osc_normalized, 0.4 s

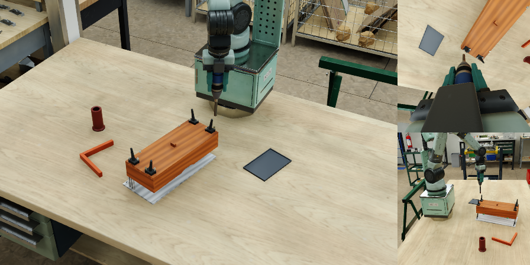R 331 84 295, 0 -2 -100, 50 -86 2, 37. Camera 1664 733 1239, -70 -38 -61, -47 88 0

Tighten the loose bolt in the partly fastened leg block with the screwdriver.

[-0.005, 0.006, -0.036, 0.005, -0.042, 0.001, 0.42]
